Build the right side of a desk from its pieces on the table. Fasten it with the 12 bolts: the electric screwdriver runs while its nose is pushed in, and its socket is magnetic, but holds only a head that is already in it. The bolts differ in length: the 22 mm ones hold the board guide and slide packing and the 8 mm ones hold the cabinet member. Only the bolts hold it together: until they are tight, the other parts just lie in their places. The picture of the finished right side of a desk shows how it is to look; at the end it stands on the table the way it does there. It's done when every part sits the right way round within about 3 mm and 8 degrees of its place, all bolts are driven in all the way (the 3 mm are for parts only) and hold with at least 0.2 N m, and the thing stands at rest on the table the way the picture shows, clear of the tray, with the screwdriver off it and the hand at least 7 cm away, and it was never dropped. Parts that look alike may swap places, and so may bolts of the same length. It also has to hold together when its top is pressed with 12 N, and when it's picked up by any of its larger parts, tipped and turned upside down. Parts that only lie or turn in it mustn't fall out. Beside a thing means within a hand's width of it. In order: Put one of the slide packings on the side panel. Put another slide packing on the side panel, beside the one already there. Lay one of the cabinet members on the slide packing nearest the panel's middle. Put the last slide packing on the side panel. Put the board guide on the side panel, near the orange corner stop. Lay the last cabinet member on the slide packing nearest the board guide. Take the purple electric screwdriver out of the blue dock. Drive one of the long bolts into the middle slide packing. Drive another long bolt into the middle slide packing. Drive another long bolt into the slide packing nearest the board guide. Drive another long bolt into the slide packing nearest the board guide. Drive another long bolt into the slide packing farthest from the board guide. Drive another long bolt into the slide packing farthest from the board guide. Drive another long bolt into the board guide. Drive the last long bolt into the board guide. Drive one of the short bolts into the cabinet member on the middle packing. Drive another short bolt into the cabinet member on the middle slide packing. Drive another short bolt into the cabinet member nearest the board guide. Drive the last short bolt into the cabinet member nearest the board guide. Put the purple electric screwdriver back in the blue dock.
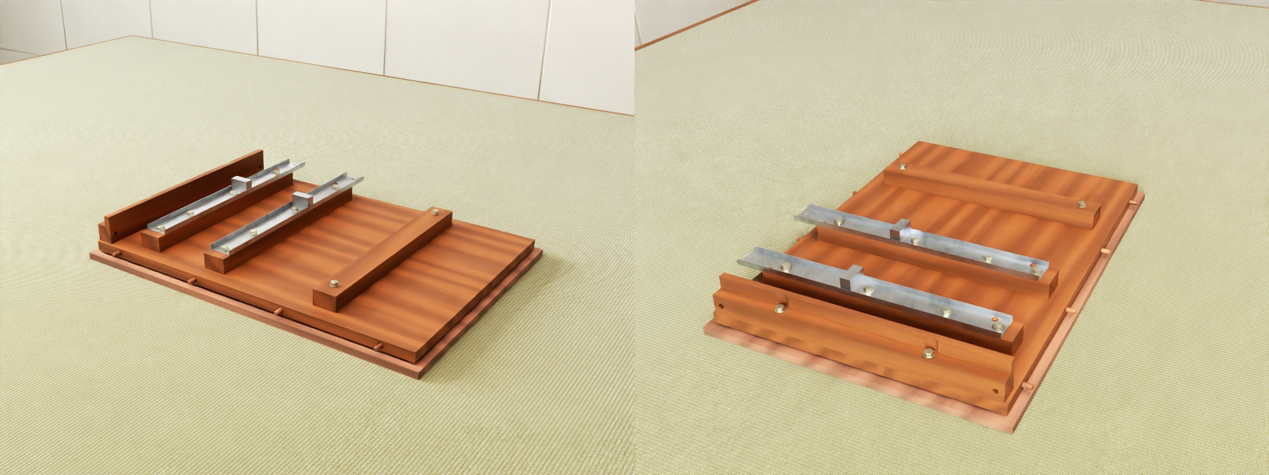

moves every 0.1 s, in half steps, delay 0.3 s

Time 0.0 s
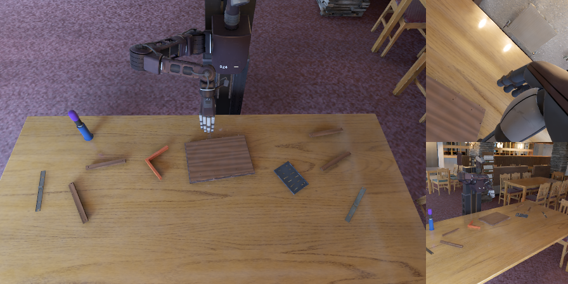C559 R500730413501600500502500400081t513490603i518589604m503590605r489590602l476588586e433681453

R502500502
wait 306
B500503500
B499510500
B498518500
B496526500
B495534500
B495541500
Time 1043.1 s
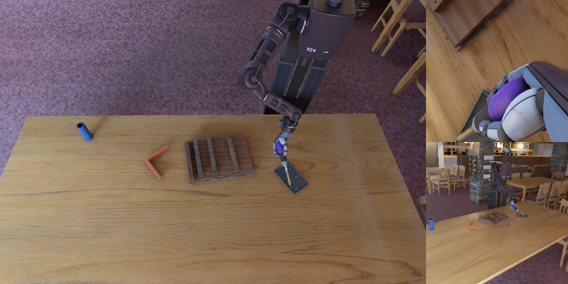C559 R583778400510536407454585528022t513522604i520555604m506558604r492536547l482535543e540707453

Rm499491497
R502498502
hold
hold
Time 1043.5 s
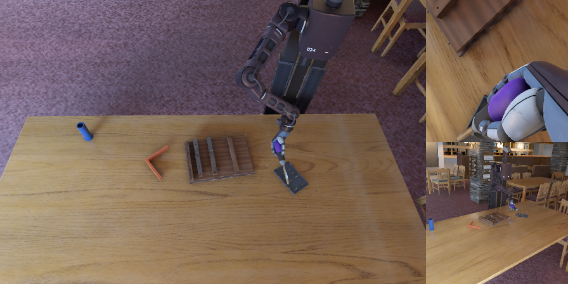C559 R582778400510536407454584528022t513522604i520555604m506558604r492536547l482535543e539707453

hold
hold
hold
hold
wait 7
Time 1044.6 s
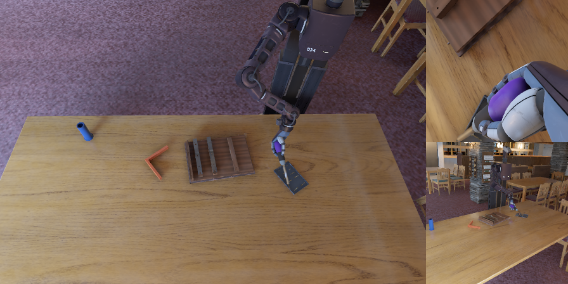C559 R582778400510536407454585528022t513522604i520555604m505558604r492536547l482535543e539707453

hold
hold
hold
hold
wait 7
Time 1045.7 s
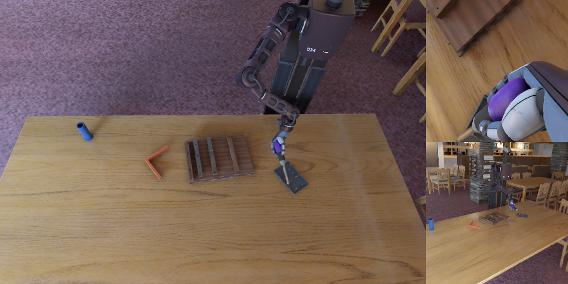C559 R582778400510536407454585528022t513522604i520555604m505558604r492536547l482535543e539707453

hold
hold
Rt502514496
hold
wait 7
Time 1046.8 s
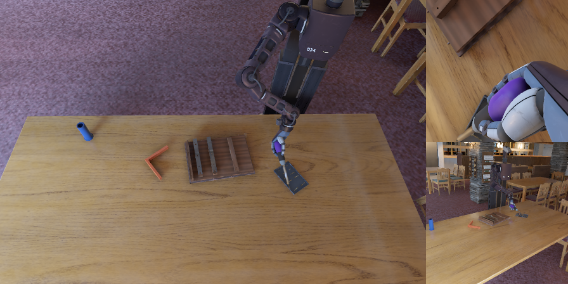C559 R582778400510536407454585528022t513522604i520555604m505558604r492536547l482535543e539707453

hold
hold
hold
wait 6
Ri499494498
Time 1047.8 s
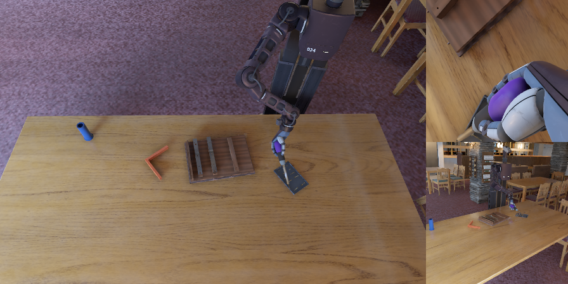C559 R582778400510536407454585528022t513522604i520555604m505558604r492536547l482535543e539707453

hold
hold
hold
hold
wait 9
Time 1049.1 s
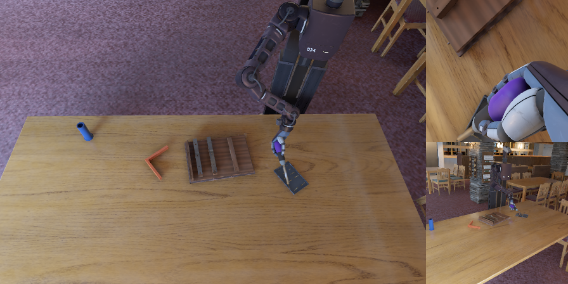C559 R582778400510536407454585528022t513522604i520555604m505558604r492536547l482535543e539707453

hold
hold
hold
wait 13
Rt501514496
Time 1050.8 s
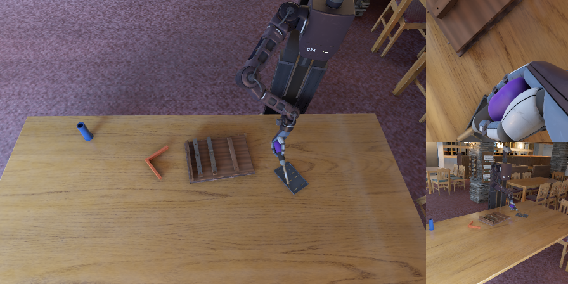C559 R582778400510536407454585528022t513522604i520555604m505558604r492536547l482535543e539707453

hold
hold
hold
hold
hold
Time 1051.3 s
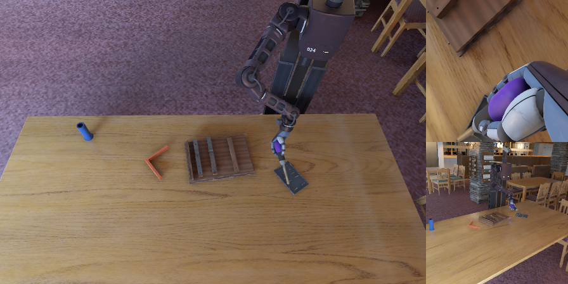C559 R582778400510536407454585528022t513522604i520555604m505558604r492536547l482535543e539707453

hold
hold
hold
hold
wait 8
